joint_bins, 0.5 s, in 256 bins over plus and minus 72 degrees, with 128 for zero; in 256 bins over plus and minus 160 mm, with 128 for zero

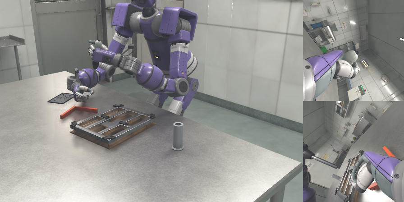R joints 50 15 -21 78 102 -57 12, 522 25 96, -33 94 -2, 94 32 -13, 0, tips 18 38 106, 20 51 108, 7 43 71, -10 41 63. L joints 47 18 -9 113 98 -38 44, 511 29 344, -11 -93 34, -99 10 -7, 0, tips 35 -64 103, 20 -38 67, 6 -37 67, -9 -34 62. Torso joints 385. Base. Camera 1412 1287 636, -67 -65 -35, -69 72 -1

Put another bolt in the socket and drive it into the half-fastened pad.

127 128 128 129 127 129 131 0 128 128 128 128 128 128 128 128 128 128 128 128 117 120 124 137 76 146 162 0 128 128 128 128 128 128 128 128 128 128 128 128 128 128 128 128
